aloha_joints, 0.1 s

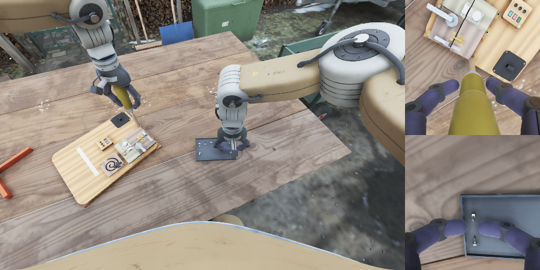R joints 91 -5 -121 75 -67 6 83, 389 -106 18, 0 -12 -99, 4 99 -12, 12, tips 0 -14 130, 0 14 130. L joints 107 15 -121 64 -73 25 37, 492 253 153, -2 2 -100, 19 98 2, 33, tips 0 25 146, 0 -25 147. Torso joints 484. Base. Head 0 57. Camera 94 1 580, 54 0 -84, 0 -100 0
[1.866, 0.262, -2.120, 1.117, -1.278, 0.429, 0.653, 0.26, 0.000, 0.025, 0.146, 0.000, -0.025, 0.147, 1.580, -0.081, -2.110, 1.308, -1.163, 0.098, 1.448, 0.09, 0.000, -0.014, 0.130, 0.000, 0.014, 0.130, 0.484, 0.000, 0.000, 0.000, -0.001, 0.994]

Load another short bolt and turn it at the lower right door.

[1.865, 0.262, -2.120, 1.117, -1.278, 0.429, 0.653, 0.09, 0.000, 0.018, 0.146, 0.000, -0.018, 0.147, 1.580, -0.081, -2.110, 1.308, -1.163, 0.097, 1.448, 0.09, 0.000, -0.014, 0.130, 0.000, 0.014, 0.130, 0.484, 0.000, 0.000, -0.001, -0.002, 0.994]
